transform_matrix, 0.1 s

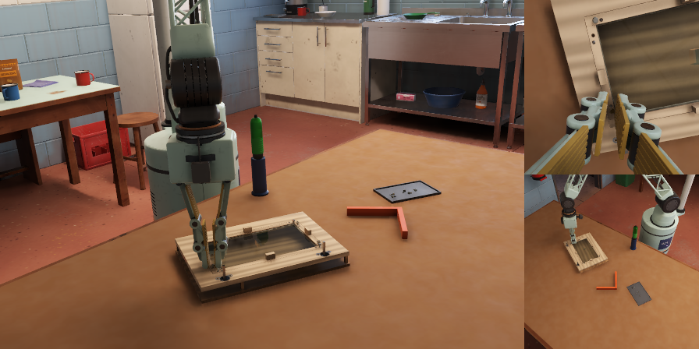R -91 -709 57, -1 -4 -100, 96 -28 0, 11. Base. Camera -254 -1656 574, 26 90 -35, 95 -30 -5
matrix: 0.279 0.960 -0.011 -0.091 0.959 -0.280 -0.038 -0.709 -0.039 0.000 -0.999 0.057; gripper: 0.011
base: 0.000 0.000 0.000

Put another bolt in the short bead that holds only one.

matrix: 0.279 0.960 -0.011 -0.090 0.959 -0.280 -0.039 -0.709 -0.040 0.000 -0.999 0.064
